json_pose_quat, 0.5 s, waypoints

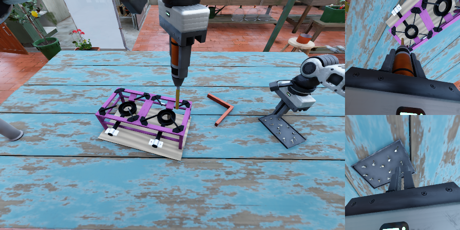R 484 -426 37, -1 -1 -100, 99 13 -1, 8. L 411 -15 288, -1 0 -100, 93 38 -1, 34. Base. Head 0 50. Camera 117 0 466, 64 0 -77, 0 -100 0
{"right": {"position": [0.484, -0.426, 0.037], "rotation": [0.001, 0.660, 0.752, -0.006], "gripper": 0.008}, "left": {"position": [0.411, -0.015, 0.288], "rotation": [0.001, -0.558, -0.830, 0.002], "gripper": 0.034}, "base": [0.000, 0.000, 0.000], "head": [-0.001, 0.871]}

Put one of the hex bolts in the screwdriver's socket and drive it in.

{"right": {"position": [0.484, -0.426, 0.038], "rotation": [0.001, 0.658, 0.753, -0.005], "gripper": 0.009}, "left": {"position": [0.399, -0.097, 0.290], "rotation": [-0.005, -0.557, -0.830, -0.002], "gripper": 0.024}, "head": [-0.002, 0.865]}
